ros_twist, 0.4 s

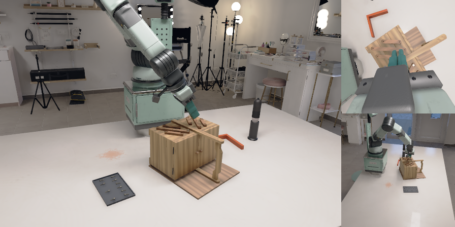R 370 35 215, 2 53 -85, 100 -3 0, 6. Camera 1160 -374 549, -87 35 -35, 37 93 2

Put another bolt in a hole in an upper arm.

twist: {linear: {x: -0.001, y: -0.041, z: -0.004}, angular: {x: 0.47, y: -0.03, z: 0.00}}
gripper: {position: 0.000}
